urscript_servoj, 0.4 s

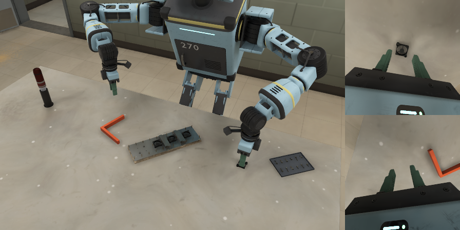R joints 125 69 -110 123 -95 78 -84, 411 -330 106, 1 -1 -100, 67 75 0, 38. L joints 123 52 -121 91 -86 64 -56, 527 356 40, 0 0 -100, -100 6 0, 53. Torso joints 402. Base. Camera 1364 418 921, -70 -32 -64, -41 91 0
servoj([2.1758, 1.2083, -1.9167, 2.1459, -1.6580, 1.3603, -1.4746]) # right
rq_move(166) # right
servoj([2.1482, 0.9087, -2.1047, 1.5891, -1.5051, 1.1170, -0.9848]) # left
rq_move(131) # left
set_torso([0.402])
set_base([0.000, 0.000, 0.0000])

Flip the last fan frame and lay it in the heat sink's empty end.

servoj([2.1756, 1.2103, -1.9166, 2.1473, -1.6595, 1.3583, -1.4754]) # right
servoj([2.0911, 0.8773, -2.1037, 1.5436, -1.5194, 1.0729, -0.9961]) # left
